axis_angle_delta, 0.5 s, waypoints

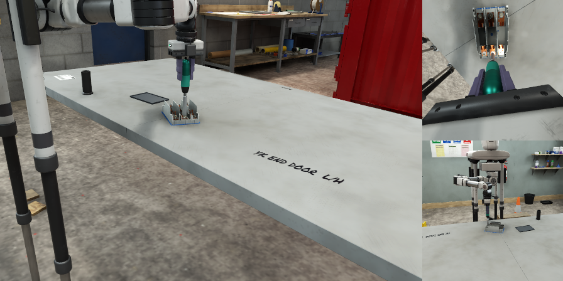R 624 -126 930, 0 1 -100, 97 -26 0, 30. Base. Camera -194 -1081 1210, 65 65 -38, 72 -70 4

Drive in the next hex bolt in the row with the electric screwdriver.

position: 0.3 0.4 -0.1; rotation: -0.81 0.59 0.00 0.2; gripper: 0.1
base: 0.0 0.0 0.0
